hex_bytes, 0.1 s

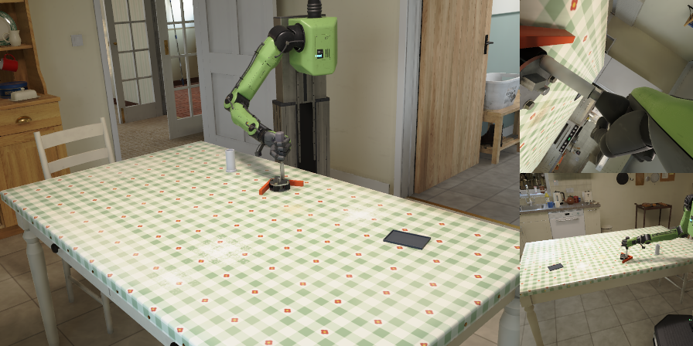R 37 541 1820, -18 8 -98, 98 4 -18, 0, tips 35 63 103, 20 37 70, 6 36 69, -9 32 64. Base. Camera 686, -2 32 95, 100 5 0

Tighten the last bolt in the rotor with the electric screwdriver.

800800800800800800FFF800800800800800800800800800800800800800800800
